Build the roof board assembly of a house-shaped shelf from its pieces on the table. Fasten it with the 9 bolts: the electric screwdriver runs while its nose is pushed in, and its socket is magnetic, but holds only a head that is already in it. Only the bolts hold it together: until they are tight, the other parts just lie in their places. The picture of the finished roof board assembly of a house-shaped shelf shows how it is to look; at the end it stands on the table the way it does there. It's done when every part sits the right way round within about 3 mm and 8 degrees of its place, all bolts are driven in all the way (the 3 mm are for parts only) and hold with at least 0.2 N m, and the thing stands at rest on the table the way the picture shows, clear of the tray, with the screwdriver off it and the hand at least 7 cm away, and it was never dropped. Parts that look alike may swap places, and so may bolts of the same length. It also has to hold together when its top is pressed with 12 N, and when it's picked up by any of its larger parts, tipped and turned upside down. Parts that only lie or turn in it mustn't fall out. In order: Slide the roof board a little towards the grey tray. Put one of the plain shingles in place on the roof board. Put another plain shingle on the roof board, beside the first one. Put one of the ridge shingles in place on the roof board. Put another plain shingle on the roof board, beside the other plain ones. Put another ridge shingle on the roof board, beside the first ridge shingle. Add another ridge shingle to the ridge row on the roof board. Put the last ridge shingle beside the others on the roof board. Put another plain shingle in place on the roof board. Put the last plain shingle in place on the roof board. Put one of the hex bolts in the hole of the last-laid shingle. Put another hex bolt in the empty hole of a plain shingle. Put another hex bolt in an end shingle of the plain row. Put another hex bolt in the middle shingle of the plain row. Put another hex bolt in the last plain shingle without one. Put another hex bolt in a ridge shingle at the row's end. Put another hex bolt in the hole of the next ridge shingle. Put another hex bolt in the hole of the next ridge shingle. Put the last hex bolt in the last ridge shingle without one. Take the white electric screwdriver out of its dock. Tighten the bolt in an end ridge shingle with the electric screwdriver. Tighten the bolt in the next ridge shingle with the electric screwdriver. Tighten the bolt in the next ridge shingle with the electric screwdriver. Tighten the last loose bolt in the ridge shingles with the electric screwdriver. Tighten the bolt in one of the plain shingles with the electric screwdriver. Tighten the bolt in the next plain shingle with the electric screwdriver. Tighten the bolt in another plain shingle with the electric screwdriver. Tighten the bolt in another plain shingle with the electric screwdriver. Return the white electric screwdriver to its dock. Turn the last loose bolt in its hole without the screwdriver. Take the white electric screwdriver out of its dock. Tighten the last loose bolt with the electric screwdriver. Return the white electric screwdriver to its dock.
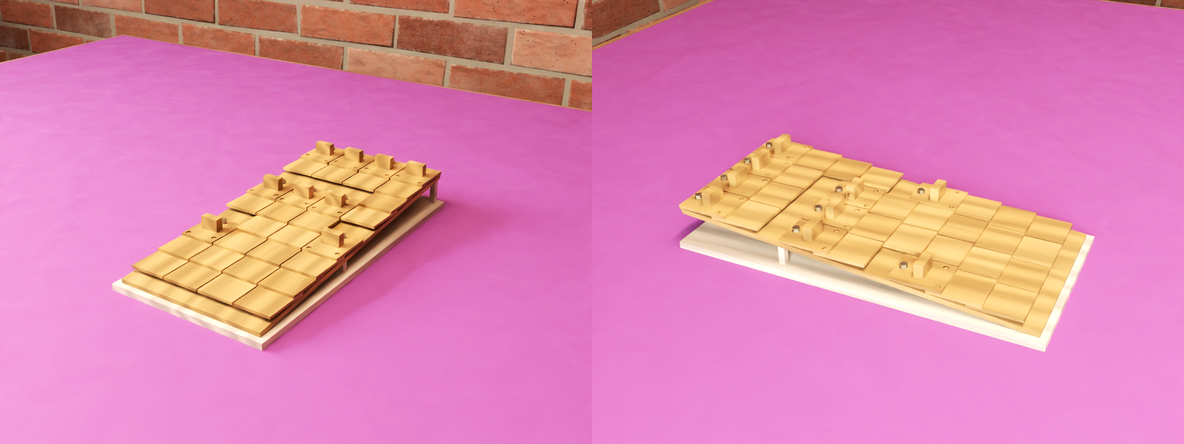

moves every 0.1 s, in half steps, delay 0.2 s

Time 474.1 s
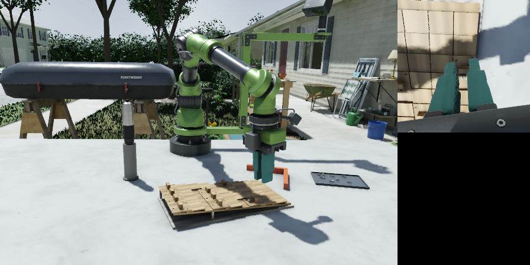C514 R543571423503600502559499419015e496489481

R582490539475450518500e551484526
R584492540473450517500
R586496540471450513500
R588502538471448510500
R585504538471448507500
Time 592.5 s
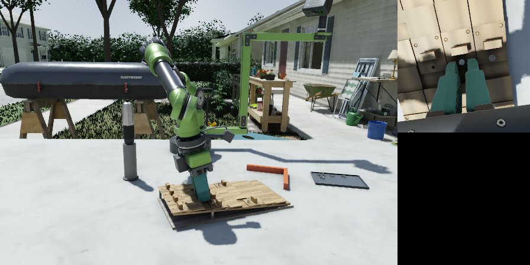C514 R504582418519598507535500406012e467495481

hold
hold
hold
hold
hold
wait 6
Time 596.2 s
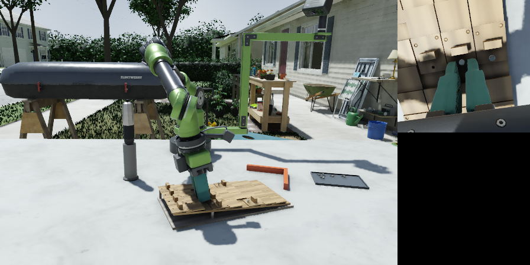C514 R504582418519598507535500406012e467495481

R506462505500502500503
R516444518500506500503
R531444535500512500503
R553464556500518500496
R567482570500524500500e516450541
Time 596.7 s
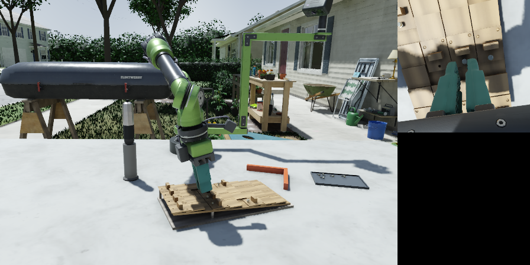C514 R506574419520598507533500406015e468491484

R572488577500526500500
R573488575500528500500
R573488575501528498500
R574492573501528498500
R578498569500528500500e541472529
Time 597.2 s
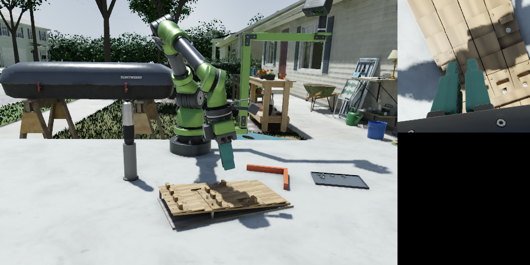C514 R523568437520598502512499401011e474477495

R583502563502528501500
R588502556501528498500
R593500550501528498500
R597500543500528500500
R600502535500528500500
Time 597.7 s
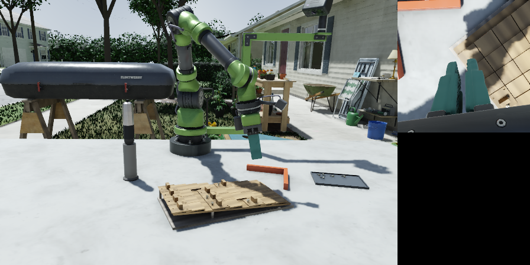C514 R545567455521598497486500401011e486469503

R601508531500528500500e563512487
R602514527500528500500
R603516522500528500500e584518501
R597516520500526497500e596514522
R587514520500524497500e596512540
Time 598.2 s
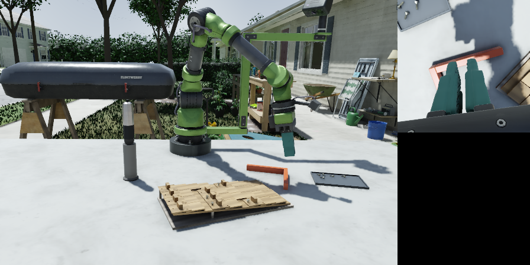C514 R572569465518598492461500408011e504471502

R580514516498522499500e596516550
R564528513498516499500
R545544508498510499500
R523550501500506500500
R510542500
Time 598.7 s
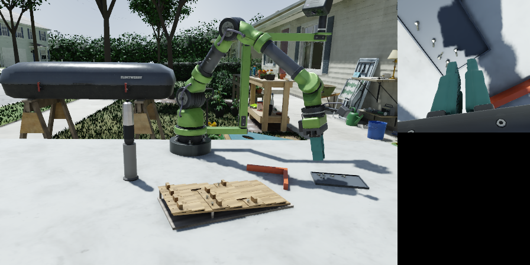C514 R594574470517598488442500418011e529476511

R502524501
hold
hold
hold
hold
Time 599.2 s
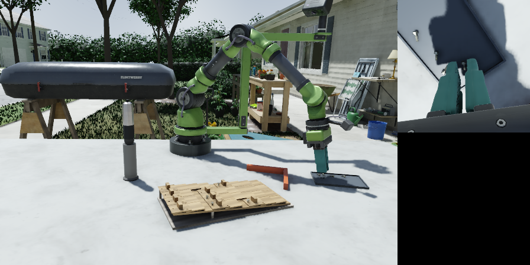C514 R598583470516598488440500420011e536480512

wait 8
R507506495
R514516489500502500500
R514520489
R511518493
R504516498
R502516501
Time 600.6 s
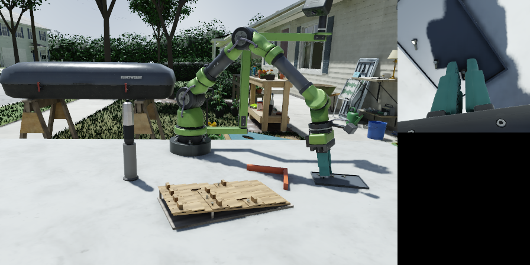C514 R600586468516598487439500420011e538483510

R500512503
hold
hold
R500504500500500500496
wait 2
R499504502500500500504
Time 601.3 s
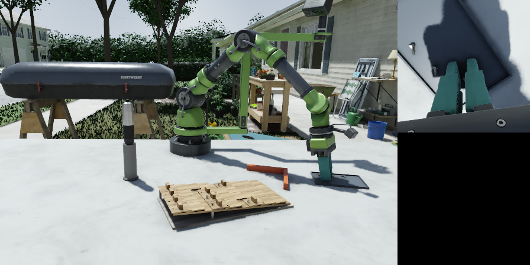C514 R600589468517598487439500420011e540485510

hold
hold
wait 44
R497498500
R497488500
R500476497500496500500
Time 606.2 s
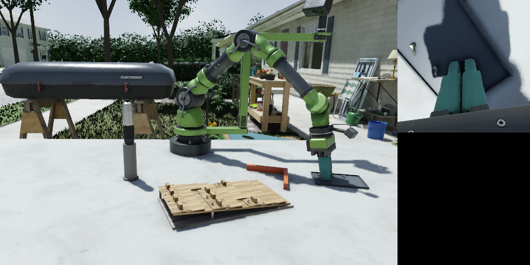C514 R600589468517598487439500420007e540485510

R500470497500486500500
R500476497500472500500
R501488496500454500500
R501496496500444500500
R500500497500442500500
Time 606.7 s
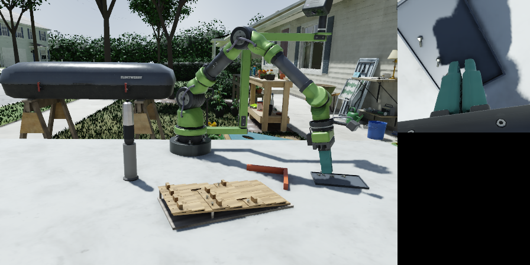C514 R600583468518598490452500412007e537482509

R500500497500440500500
R497500497500438500500
R495498496500440500500
R495498496500440500500
R497500497502440501500
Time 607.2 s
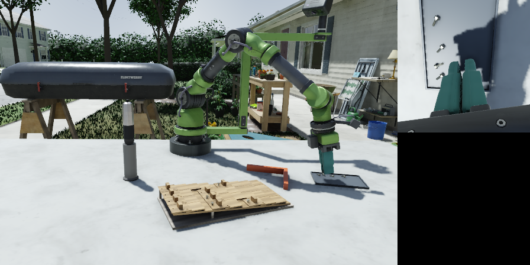C514 R600583467521598501507500400007e532484501

R495500496500440500500
R495502496500446500500
R494510498500456500500
R497518500500470500500
R500522500500486500500
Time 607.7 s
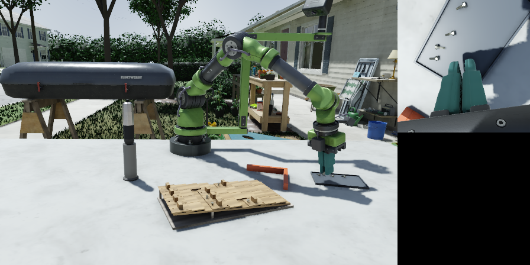C514 R599583466517598511556500417007e530489494

R500522500
R498518499
R498512499
hold
R500502500
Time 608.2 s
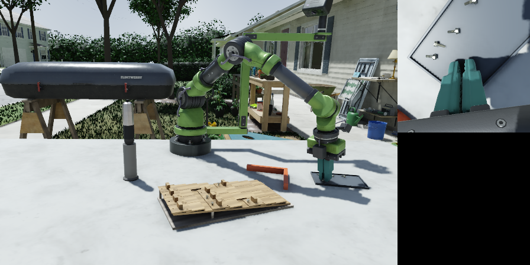C514 R598588466516598513564500423007e531492491

hold
hold
R500500500500500500515
R500500500500500500505
hold
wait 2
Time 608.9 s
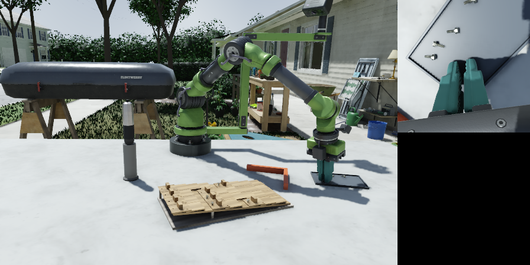C514 R598589466516598513564500423009e531493491

hold
hold
R498494499
R497486497497500503500
R489490491490500512500
R480498484482500522500
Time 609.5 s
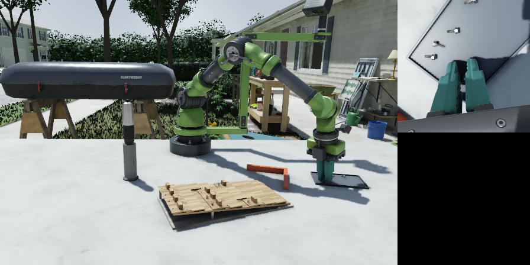C514 R598588466516598513564500423012e531492491

R480502484477500528500
R487500487472498534500
R494496492471498536500
R497494495469498534500
R498496499469498534500
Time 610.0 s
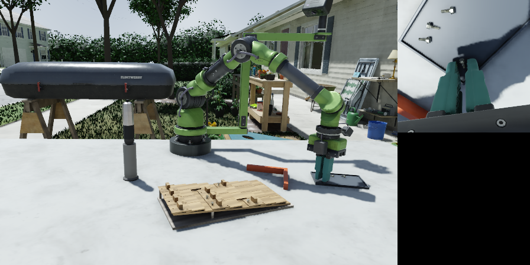C514 R594587462495600496564500424012e538492499

R500496503468498536500e547536534
R503494503468498536500e542542524
R502494501469496534500e539548522
R502494501471496536500e539552522
R502496501471498533500e538558520
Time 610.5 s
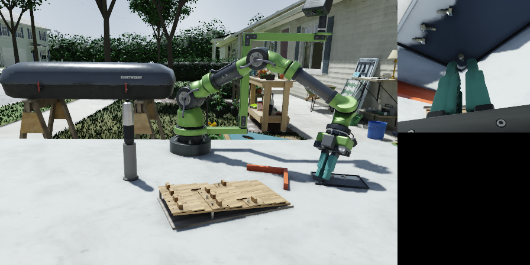C514 R594585462464588468566500425012e551500509

R502498501474498528500e528556513
R502500501479498522500e520550504
R500504500486500514500e511538499
R500508500492500509500
R501508498
